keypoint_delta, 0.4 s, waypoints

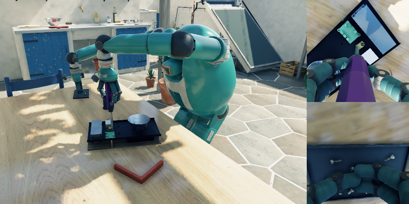R -466 576 1482, 6 99 13, -29 -11 95, 0, tips 0 -5 129, 12 4 130, -12 3 130. L -180 404 958, 2 100 1, -83 1 55, 22, tips 0 20 145, 12 -20 146, -12 -20 146. Base. Camera 590, 1 39 92, 100 -1 0

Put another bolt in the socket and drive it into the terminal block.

R500500501501499499501499499t500503498i500498499m500498499 L499500500510500492486500508t500485494i500513496m500513496
